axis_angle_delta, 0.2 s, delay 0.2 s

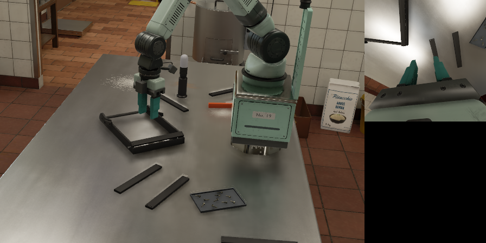R 373 250 198, 0 -1 -100, -81 59 0, 42. Camera 143 1740 874, 7 -90 -42, -99 -11 6

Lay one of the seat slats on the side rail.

position: -2.3 2.3 -9.2; rotation: 0.02 -0.01 1.00 5.0
